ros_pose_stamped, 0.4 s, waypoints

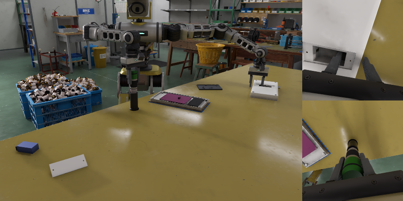R 518 5 151, 0 0 -100, 71 -71 0, 37. L 176 744 24, -1 0 -100, -40 -92 0, 54. Base. Camera 1665 126 490, -93 -3 -36, -3 100 0
right_pose: {position: {x: 0.5177, y: 0.0047, z: 0.1513}, orientation: {x: -0.924, y: -0.383, z: -0.001, w: 0.002}}
right_gripper: {position: 0.0370}
left_pose: {position: {x: 0.1759, y: 0.7438, z: 0.0242}, orientation: {x: -0.979, y: 0.206, z: 0.003, w: 0.000}}
left_gripper: {position: 0.0537}
base: {forward: 0.0000, left: 0.0000, turn_left: 0.000}

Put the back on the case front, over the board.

right_pose: {position: {x: 0.5176, y: 0.0047, z: 0.1523}, orientation: {x: -0.924, y: -0.383, z: -0.001, w: 0.001}}
right_gripper: {position: 0.0270}
left_pose: {position: {x: 0.1760, y: 0.7438, z: 0.0238}, orientation: {x: -0.979, y: 0.206, z: 0.002, w: 0.001}}
left_gripper: {position: 0.0137}
